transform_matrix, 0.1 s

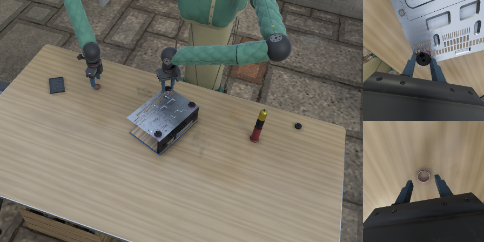R 652 -443 48, -1 1 -100, -100 -7 1, 56. L 622 -44 128, 0 -1 -100, 62 -78 1, 36. Base. Camera 1972 364 1554, -62 -15 -77, -31 95 7
right matrix: 0.068 -0.998 -0.008 0.652 -0.998 -0.068 0.005 -0.443 -0.006 0.007 -1.000 0.048; gripper: 0.056
left matrix: 0.782 0.623 0.001 0.622 0.623 -0.782 -0.007 -0.044 -0.004 0.006 -1.000 0.128; gripper: 0.036
base: 0.000 0.000 0.000

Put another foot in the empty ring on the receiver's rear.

right matrix: 0.060 -0.998 0.003 0.651 -0.998 -0.060 0.006 -0.442 -0.005 -0.003 -1.000 0.038; gripper: 0.049
left matrix: 0.782 0.623 0.001 0.623 0.623 -0.782 -0.008 -0.044 -0.004 0.006 -1.000 0.127; gripper: 0.054
